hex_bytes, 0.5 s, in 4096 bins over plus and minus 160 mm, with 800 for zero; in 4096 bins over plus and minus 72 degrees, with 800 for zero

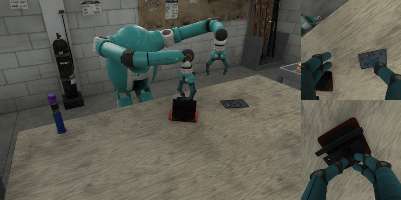R 186 541 1034, 3 100 -4, 80 -4 -60, 9, tips 0 -14 146, 12 15 147, -12 10 145. L 409 482 1253, 0 100 0, 98 0 -20, 84, tips 0 51 145, 12 -50 147, -12 -50 147. Base. Camera 664, -1 47 88, 100 3 0

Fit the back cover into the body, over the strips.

7F980888F800800800FFF80080080080080080080080080080080080080080080054D800800800800800800800800800800800800
